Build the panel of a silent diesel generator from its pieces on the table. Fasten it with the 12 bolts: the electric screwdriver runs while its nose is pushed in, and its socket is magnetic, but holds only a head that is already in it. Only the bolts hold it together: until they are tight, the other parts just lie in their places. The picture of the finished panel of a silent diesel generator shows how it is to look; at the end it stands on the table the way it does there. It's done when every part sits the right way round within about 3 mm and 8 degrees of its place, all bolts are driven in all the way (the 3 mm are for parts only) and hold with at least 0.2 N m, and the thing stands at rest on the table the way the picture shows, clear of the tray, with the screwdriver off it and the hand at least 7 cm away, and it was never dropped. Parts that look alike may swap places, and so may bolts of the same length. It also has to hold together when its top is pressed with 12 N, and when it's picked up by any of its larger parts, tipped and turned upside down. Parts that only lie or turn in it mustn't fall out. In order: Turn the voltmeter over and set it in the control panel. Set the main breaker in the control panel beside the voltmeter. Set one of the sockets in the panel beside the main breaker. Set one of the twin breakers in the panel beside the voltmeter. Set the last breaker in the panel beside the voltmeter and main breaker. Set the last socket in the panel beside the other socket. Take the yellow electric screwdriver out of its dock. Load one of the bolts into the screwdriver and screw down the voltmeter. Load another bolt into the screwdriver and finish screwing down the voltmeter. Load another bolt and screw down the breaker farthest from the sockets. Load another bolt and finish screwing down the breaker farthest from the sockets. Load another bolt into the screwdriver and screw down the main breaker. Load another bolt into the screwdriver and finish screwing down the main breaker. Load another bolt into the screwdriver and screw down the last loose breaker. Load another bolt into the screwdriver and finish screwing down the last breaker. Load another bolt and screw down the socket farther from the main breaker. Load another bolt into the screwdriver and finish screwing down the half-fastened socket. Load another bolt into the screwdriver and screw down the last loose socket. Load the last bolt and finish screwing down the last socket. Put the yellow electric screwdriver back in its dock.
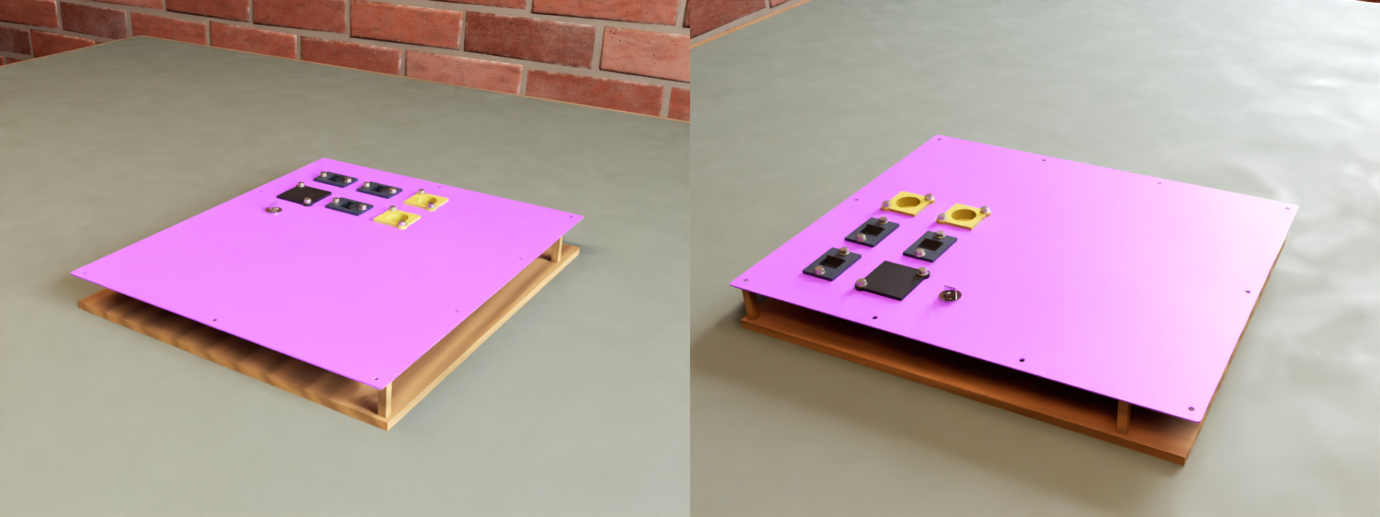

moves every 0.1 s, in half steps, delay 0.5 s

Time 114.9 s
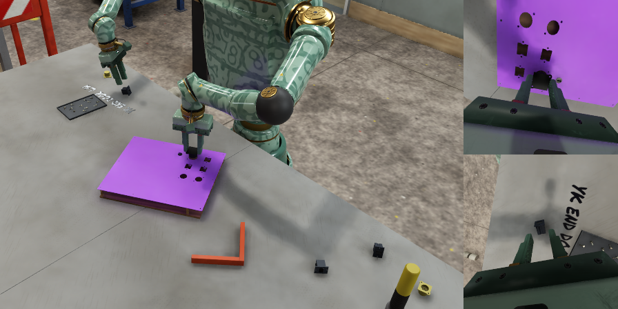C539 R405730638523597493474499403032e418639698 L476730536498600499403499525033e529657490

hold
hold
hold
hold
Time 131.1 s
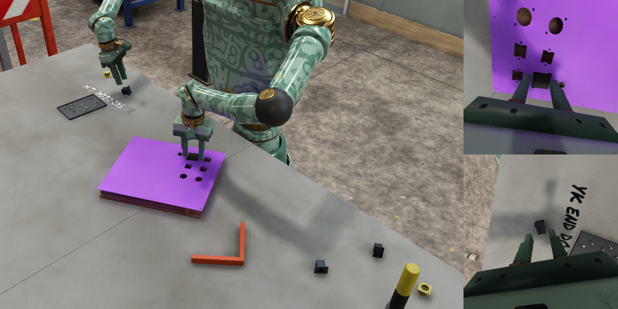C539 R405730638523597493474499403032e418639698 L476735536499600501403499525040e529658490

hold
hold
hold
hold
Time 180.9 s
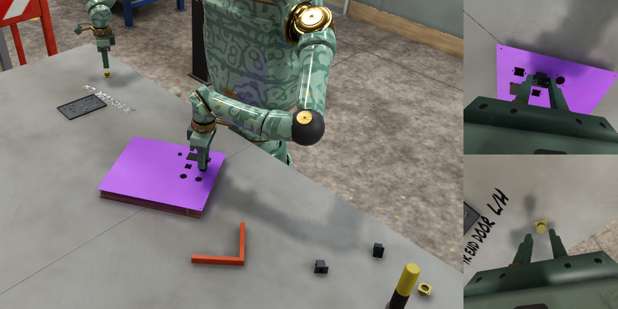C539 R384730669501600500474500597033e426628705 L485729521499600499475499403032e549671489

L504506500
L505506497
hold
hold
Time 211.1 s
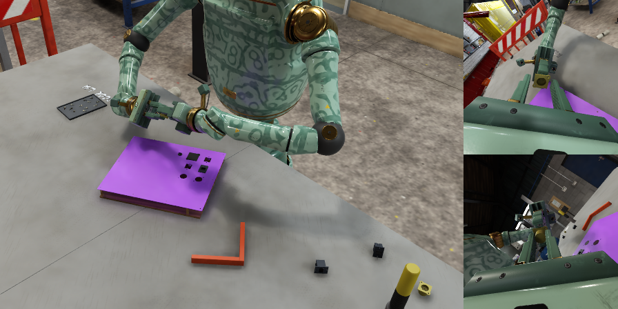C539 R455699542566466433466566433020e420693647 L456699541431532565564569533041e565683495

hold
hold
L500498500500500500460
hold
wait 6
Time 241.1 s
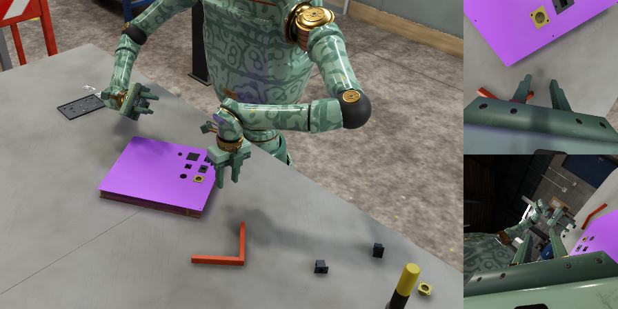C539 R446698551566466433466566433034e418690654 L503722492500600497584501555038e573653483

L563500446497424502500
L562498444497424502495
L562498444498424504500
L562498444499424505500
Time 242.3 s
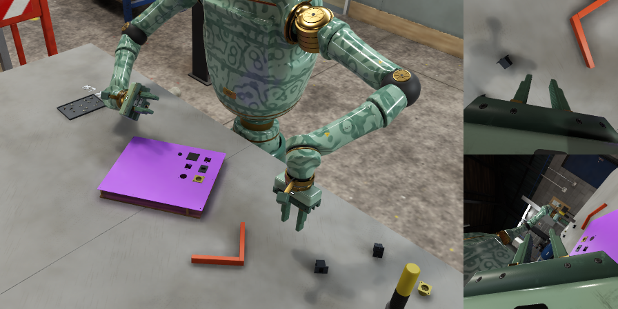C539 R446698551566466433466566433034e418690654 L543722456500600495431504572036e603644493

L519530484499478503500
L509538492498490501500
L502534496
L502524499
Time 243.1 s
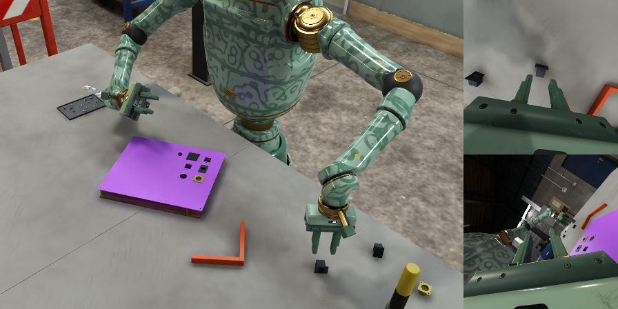C539 R446698551566466433466566433034e418690654 L561729439499600492400499502034e604644494

hold
hold
hold
hold
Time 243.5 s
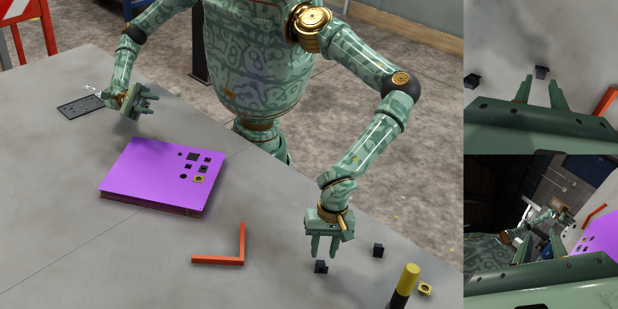C539 R446698551566466433466566433034e418690654 L561731439499600492400499502034e603645494

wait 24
L500502500
L500508500
L500518500500498500500
L502530499
L502534499e486506492
L499528498498500501500
L499520498
L503516501
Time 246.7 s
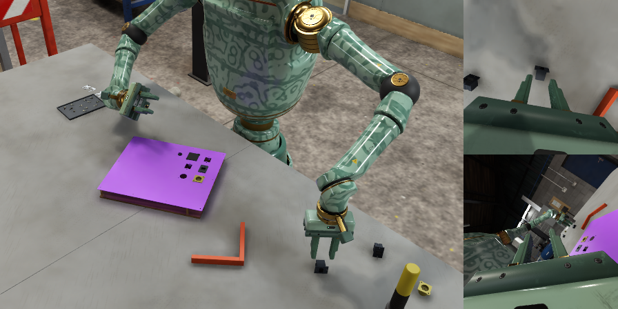C539 R446698551566466433466566433034e418690654 L561733439499600492400499502034e603646494

L502510499
hold
hold
hold
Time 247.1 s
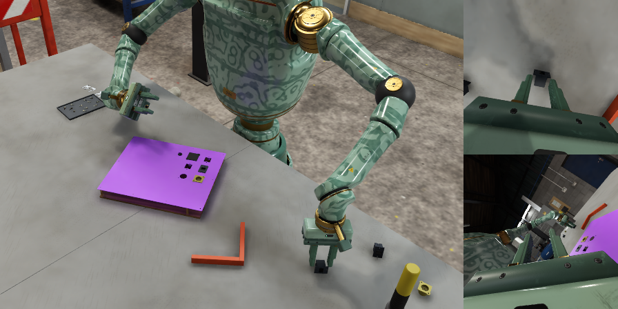C539 R446698551566466433466566433034e418690654 L561739438499600492400499501034e600647492

hold
hold
hold
hold
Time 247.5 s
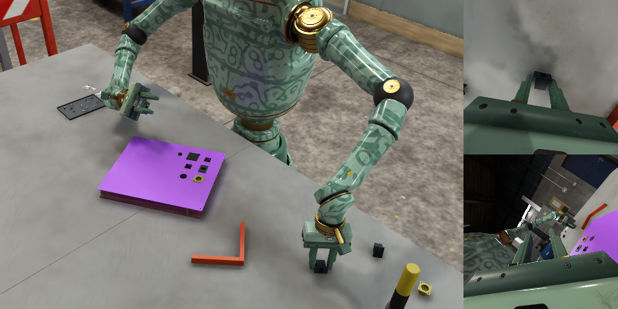C539 R446698551566466433466566433034e418690654 L561741438499600491400499501034e599648492

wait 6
L500498500500500500466
hold
hold
L501500502
hold
hold
hold
hold
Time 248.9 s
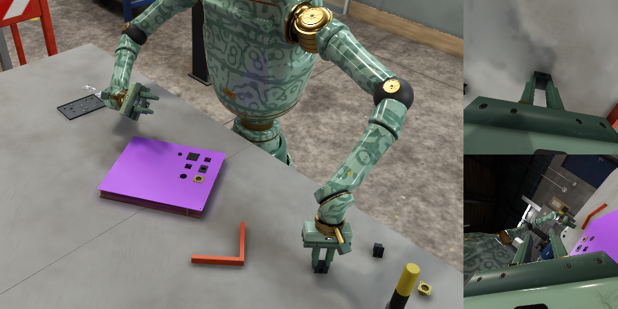C539 R446698551566466433466566433034e418690654 L561741438499600491400499501021e599648492

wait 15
L500498500
R502500499500500504500 L500490500
R503500498504502511504 L500478500
R503498498508504521500 L499462503
R505498497508504530500 L498448504500502500500
R508498493512502539500 L493448509503506501500
R508498490515502545500 L483456515507512503500
R507498491516500546500 L469464530509522507500
R506500494515498549504 L455470546511530510500
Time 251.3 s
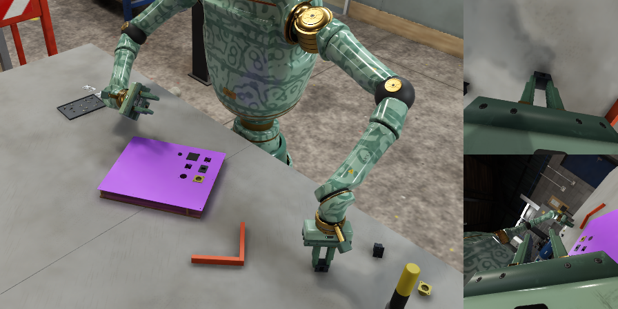C539 R446698550567470432463566434038e417689655 L561739438499600491400499501021e600648492

R504500495515498549500 L440480559512540512500
R504498495517496548500 L428488566514546515500
R501496495517492548500 L423492569514548520500
R500496496517490548500 L425492570512550521500
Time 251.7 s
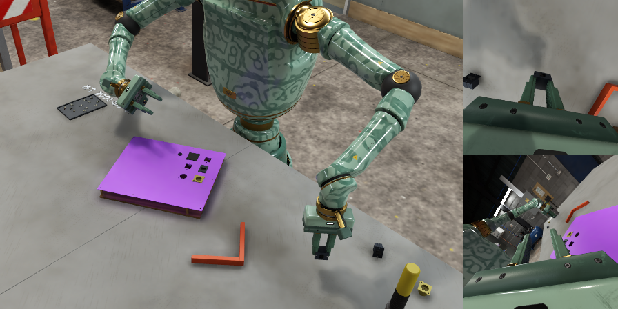C539 R448697549570495429444558441038e411680657 L559729440497600493400498506021e604644494

R502498496518488545500e476402452 L428490571510550524500
R503498498518488545504 L428490571508550525500
R501496497519486547500 L426492572508548525500
R501496497520484546500 L423492574506546526500
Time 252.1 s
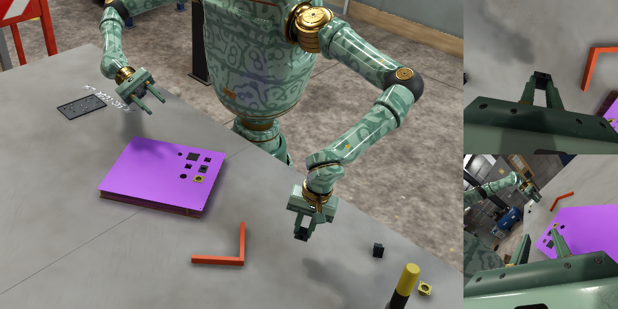C539 R449697547568528432427541445042e403666654 L547724452488599503407488533021e604643494

R501494497521484543500 L423490574504546530500
R501494497522484541500 L425488573502546531500
R502498499520484534500 L426488572502544534500e476512487
R502504496516486527500 L427490574500542535500
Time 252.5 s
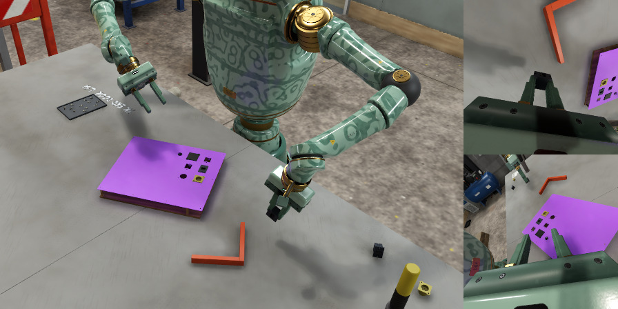C539 R450697546558558442421521443042e398645645 L531722467476595517429470564021e602644493

R506514494511490519500 L426490572498540536500
R509522492507494512500 L426488572498540536500
R511532491 L428488571497540539500
R512536488 L430488570494538541500
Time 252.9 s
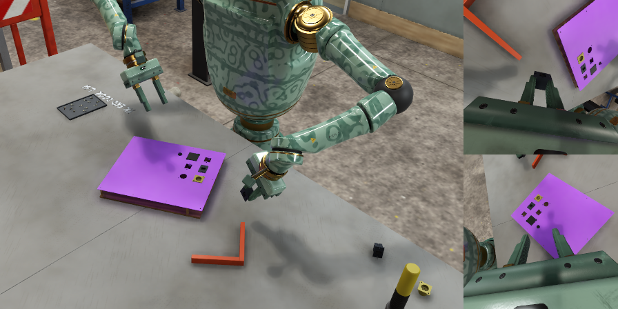C539 R450696546543579457423507436046e399628631 L516720481466589530458458580021e598648491

R509528492 L430488570492534542500
R507516496e506502487 L430488570492532542500
R503506498 L430488570492532545500
L428490571492530545500
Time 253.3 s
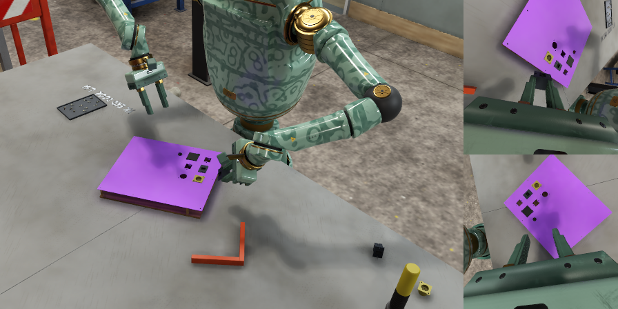C539 R451699544530591470429500430046e402623620 L499718499455578544503452588021e591652488

L427492569490528546500
L430490563489524544500
L441494556490518538500e453546512
L450500549493512527500
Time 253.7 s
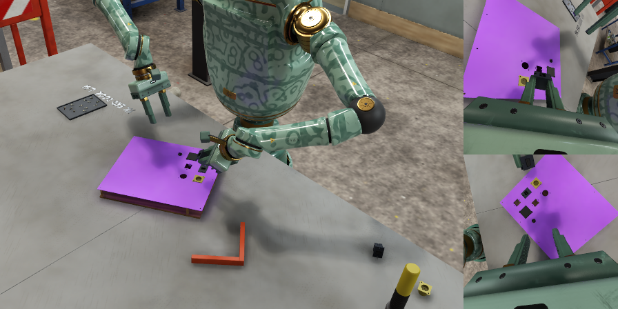C539 R453705542530591470429500429046e404626616 L483715514446565554540463584021e582660487

L457508542496508516500
L467514534
L478512522
L488508512
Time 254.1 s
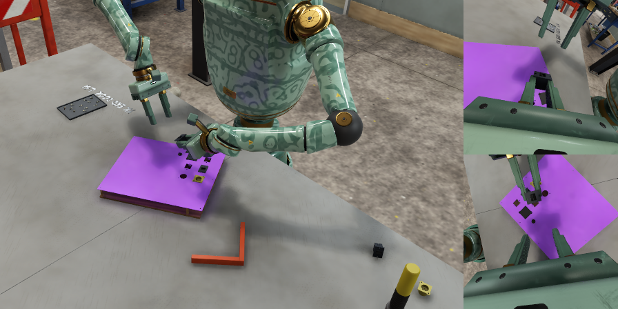C539 R453706542530591470429500429046e404625616 L470714527440551562564484575021e572671489

L496504505
hold
R501500502
L500498500
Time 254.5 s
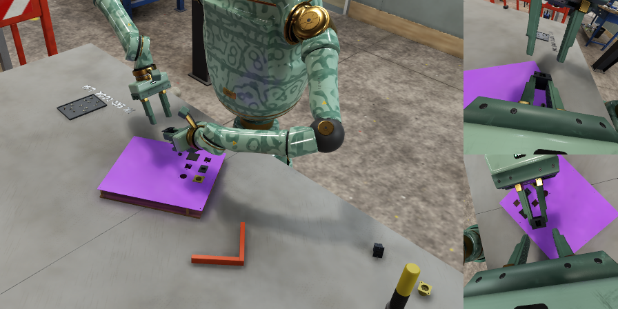C539 R453705542530591470429500429046e404626616 L458715538438543565572500569021e563678492

hold
hold
hold
hold
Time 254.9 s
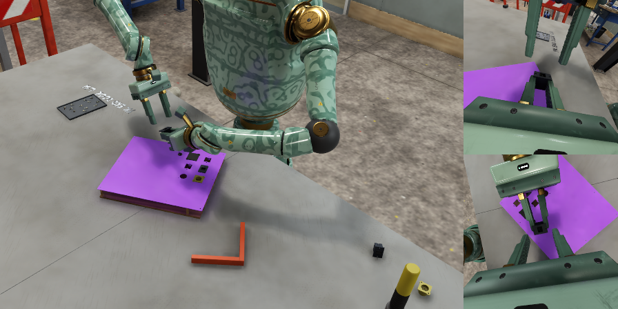C539 R453706542530591470429500429046e404626616 L457716540437543565572500570021e561679492

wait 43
R500500500500500500503
R502504499
R506508499500500500495
R509516495
R510520494
R508520493
R506516494
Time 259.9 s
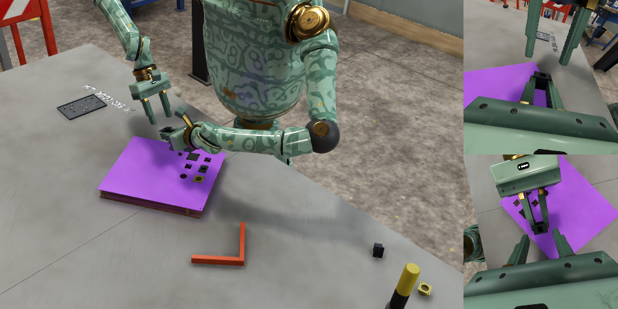C539 R453706542530591470429500429049e404626616 L457716540437543565572500570021e561679492

R507512496
R505510497
hold
hold
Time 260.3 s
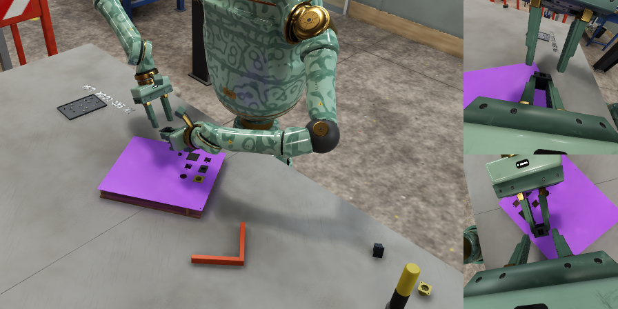C539 R454709541530591470429500429044e404628613 L457716540437543565572500570021e561679492

hold
hold
hold
hold
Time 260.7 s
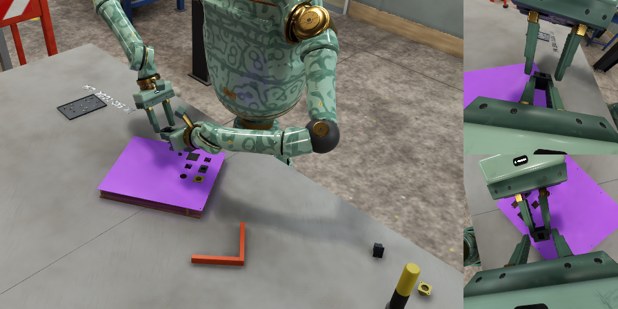C539 R456712540530591470429500429044e405630611 L457716540437543565572500570021e561679492

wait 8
R501500502499500498460
R501500502499500498460
R500498500500500500468
hold
hold
R501500502
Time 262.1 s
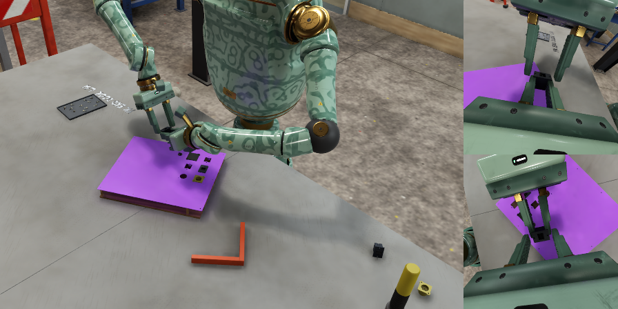C539 R456712540530591470429500429043e405630611 L457716540437543565572500570021e561679492

hold
hold
hold
hold
hold
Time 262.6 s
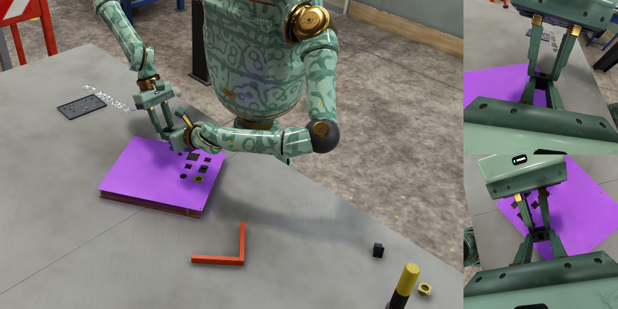C539 R456712540530590470429500429033e405630611 L457716540437543565572500570021e561679492

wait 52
L500500500500500500514
hold
hold
hold
L503496498
L511492491
R500496500 L522486482
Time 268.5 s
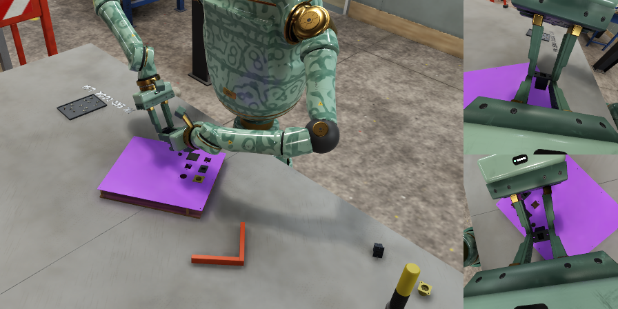C539 R456712540530590470429500429033e405630611 L456716540437543565572500570035e561679492

R498488504 L534482471
R497480507501498502500 L545480462501496495500
R499476505502494503500 L557484455502492487500
R510484497504488511500 L569492452503488477500
R525502480508478521500 L581500452505482469500e567440488
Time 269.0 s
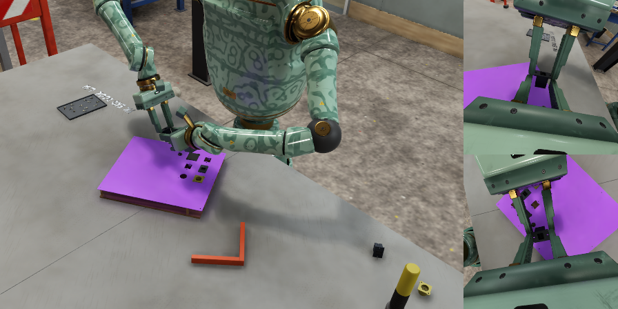C539 R456712540530590470429500429033e405630611 L457715539437543565572500570035e562679492

R540522465512468528500 L588506452506478464500
R550534454514462531500 L592508452506476464500
R553536452517460532500 L593508454505474465500
R551532456517462529500 L591508453505472465500
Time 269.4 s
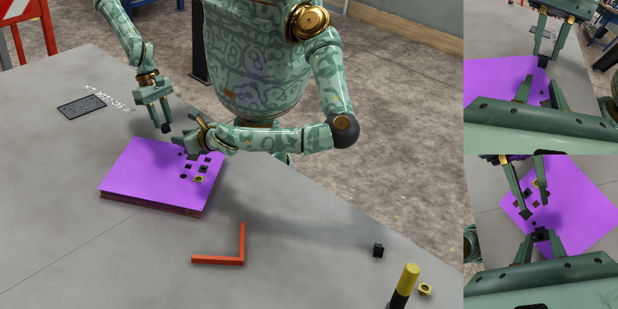C539 R455708541529591472431499427033e405628612 L469712529438547562568494573035e572673490

R544530464514466524500 L589508449505470465503
R534532475512476516500 L590510448503470466500
R521532485508484509500 L590510448501468467496
R511534491503492505500e521534485 L591508450502466468500
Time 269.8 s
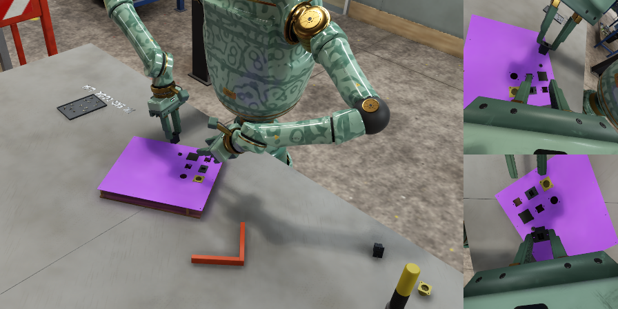C539 R464714533515598487452495412033e417625595 L488713519441560554551475583035e587660489

R505530497 L591508453501466471500
R500520500 L591510450501466471500
R498510501 L591510450500464472500
L590508451498462473500
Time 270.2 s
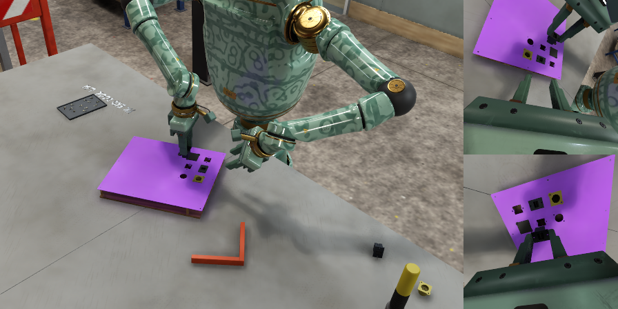C539 R472720526501600499472499404033e436629578 L505714509446572544526464590038e601649493

L589506454498462473500
L590506451497462476500e528470532
Re497504502 L590506448496462477500
L591506450495460480500
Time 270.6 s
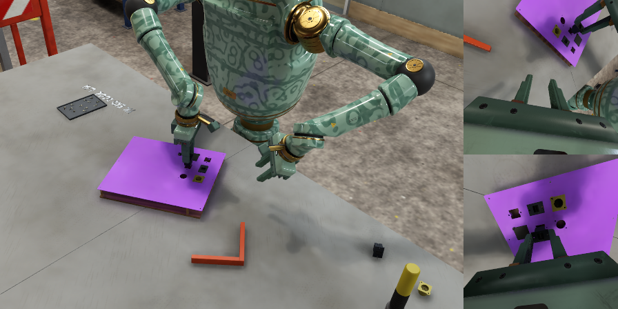C539 R473727525499600500476500403033e439634576 L527716497455584531490461592034e612639500

L592506452493460481500
L590504448491460482500
L591504450491460482500
R501500502 L591500450491458485500
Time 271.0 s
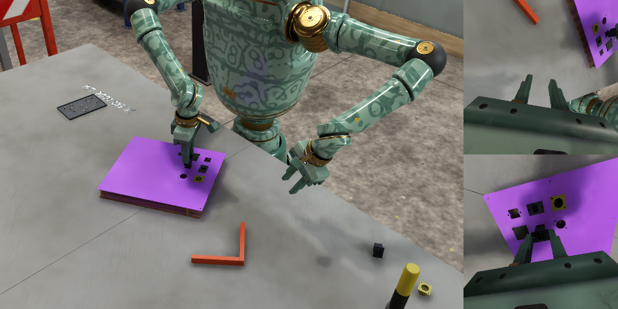C539 R473727525499600500476500403033e439634576 L546718486464592517457467584034e619631507

L591500450489458486500
L590502451488458488500
L588504452487458489503
L588504452487460489500
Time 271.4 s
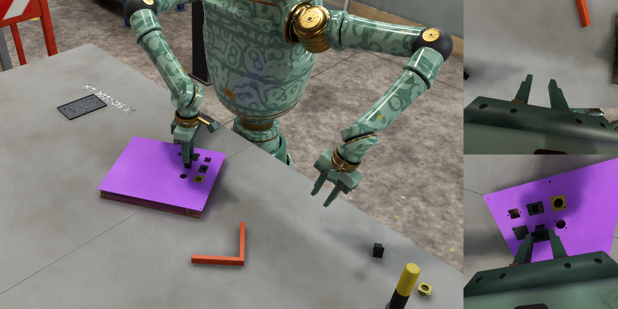C539 R473727525499600500476500403033e438635576 L566719475474597503430479568034e623626514

L577508457488466491496e502502503
L555518467490474494500
L533528481493484497500
L518538494
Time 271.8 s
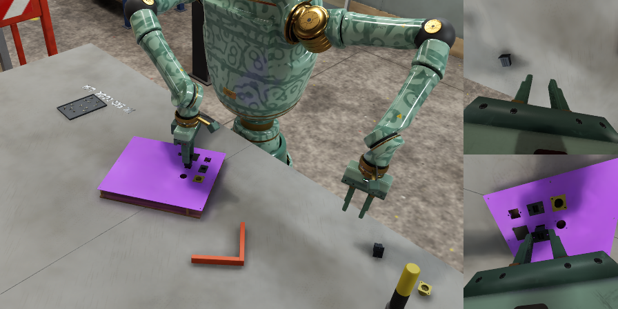C539 R473727525499600500476500403033e438635576 L585720464485598489410491543035e625621517

L506536499497498499500
L500526500
L498514501
hold
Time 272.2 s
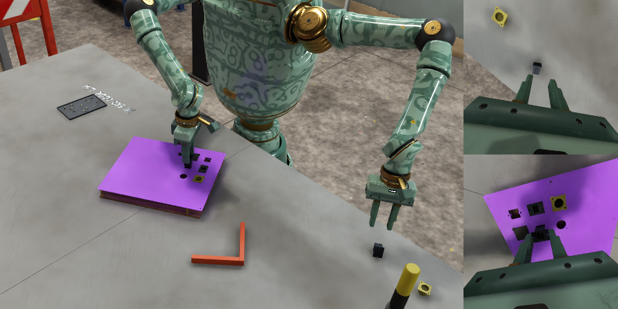C539 R474727525499600500476500403033e438635576 L600723455494597479402499522033e625621517

L501500502
hold
hold
hold
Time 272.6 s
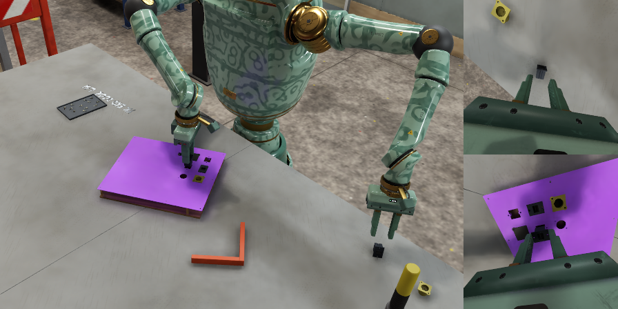C539 R474727525499600500476500403033e438635576 L601730454495597477402499520033e623624514

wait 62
R500504500
R500508500502500499500
R500510500
R500510500
R500510500e497518502
R500500500e500500500
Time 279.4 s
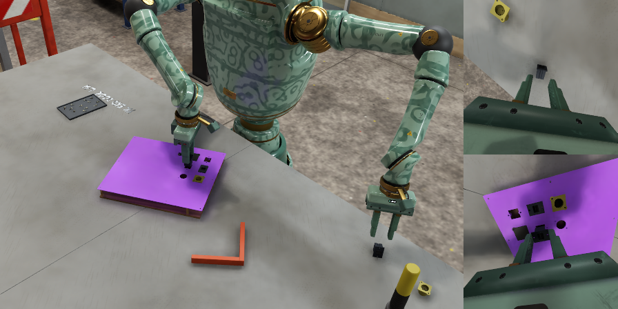C539 R473727525499600500476500403033e438635576 L601730455495597477402499520033e623625514

hold
hold
hold
hold
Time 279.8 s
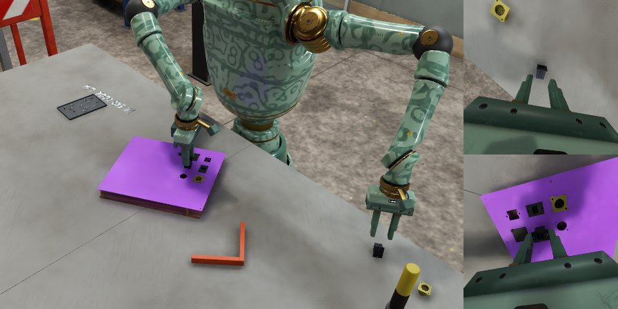C539 R473729524500600501476501403033e439637576 L601730455495597477402499520033e623625514

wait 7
R500502500
R500504500
hold
R500506500
hold
hold
R500504500
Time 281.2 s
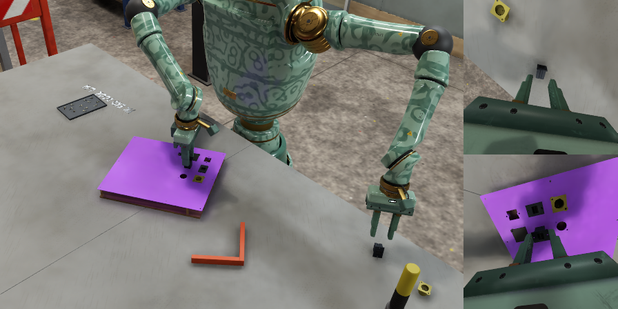C539 R473729524500600501476501403033e439637576 L601730455495597477402499520033e623625514

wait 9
R500506500
hold
hold
hold
R499504498
R498504501
hold
R499506503
hold
R501506502
R503504501
hold
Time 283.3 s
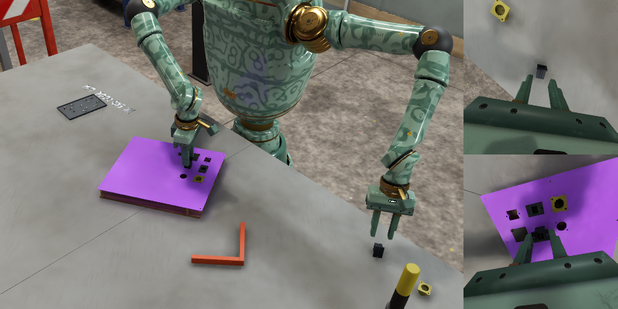C539 R473729524500600501476501403033e439637576 L601730455495597477402499520033e623625514

R503506501
R503506498
R501506497
hold
